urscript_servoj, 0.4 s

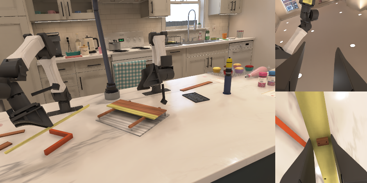R joints -26 17 98 45 59 57, 464 -367 111, 49 34 -80, 83 11 55, 31. L joints 19 12 138 -68 30 -19, 418 29 169, 19 -98 8, 87 20 45, 51. Camera 1169 -317 412, -88 38 -30, 41 91 -7
servoj([-0.4614, 0.3050, 1.7032, 0.7907, 1.0249, 0.9938]) # right
rq_move(151) # right
servoj([0.3306, 0.2055, 2.4021, -1.1924, 0.5254, -0.3370]) # left
rq_move(83) # left

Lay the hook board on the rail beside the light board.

servoj([-0.2963, 0.3050, 1.6951, 0.7316, 0.9175, 1.1501]) # right
rq_move(185) # right
